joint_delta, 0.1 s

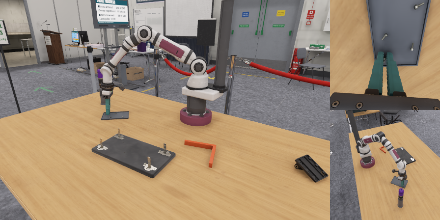R joints 60 54 82 -11 44 -19, 253 -429 776, 5 -7 -100, 80 60 0, 6. Camera 907 504 1232, -73 -57 -38, -62 79 0

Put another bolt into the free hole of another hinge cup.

R500498499499505498494
